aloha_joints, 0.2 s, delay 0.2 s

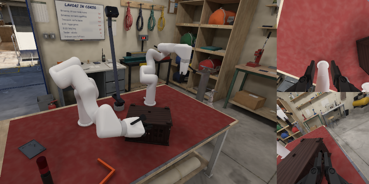R joints -42 28 48 113 68 62 -103, 593 -120 237, 9 97 -24, 89 -18 -41, 6. L joints 30 -55 -35 132 -29 96 35, 299 470 330, 0 0 -100, 50 -87 0, 40. Camera 1110 -556 762, -74 52 -42, 55 83 5
[0.527, -0.962, -0.616, 2.306, -0.501, 1.683, 0.605, 0.44, -0.731, 0.496, 0.832, 1.975, 1.190, 1.078, -1.795, 0.07]

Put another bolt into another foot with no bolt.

[0.527, -0.962, -0.616, 2.306, -0.501, 1.683, 0.605, 0.44, -0.587, 0.648, 0.908, 1.935, 1.359, 0.952, -1.982, 0.00]
